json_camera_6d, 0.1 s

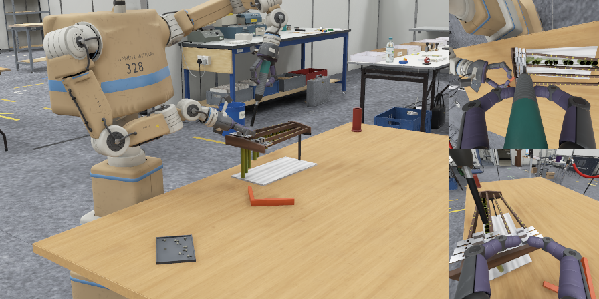R 91 -56 1892, 86 29 43, 37 24 -90, 10, tips 0 -13 130, 0 13 130. L 124 -215 1968, -23 97 1, 67 15 73, 24, tips 0 22 130, 0 -19 130. Base. Camera 640, -3 -96 -27
{"right": {"position": [0.091, -0.056, 1.892], "rotation": [0.364, -0.926, -0.101, 0.366, 0.242, -0.899], "gripper": 0.010, "thumb": [0.000, -0.013, 0.130], "index": [0.000, 0.013, 0.130]}, "left": {"position": [0.124, -0.215, 1.968], "rotation": [-0.707, -0.171, 0.687, 0.670, 0.150, 0.727], "gripper": 0.024, "thumb": [0.000, 0.022, 0.130], "index": [0.000, -0.019, 0.130]}, "base": [0.000, 0.000, 0.000]}

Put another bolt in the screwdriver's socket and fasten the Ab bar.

{"right": {"position": [0.090, -0.056, 1.890], "rotation": [0.359, -0.929, -0.086, 0.374, 0.228, -0.899], "gripper": 0.010, "thumb": [0.000, -0.013, 0.130], "index": [0.000, 0.013, 0.130]}, "left": {"position": [0.123, -0.217, 1.966], "rotation": [-0.707, -0.170, 0.687, 0.673, 0.138, 0.727], "gripper": 0.009, "thumb": [0.000, 0.008, 0.123], "index": [0.000, 0.002, 0.118]}, "base": [0.000, 0.000, 0.000]}
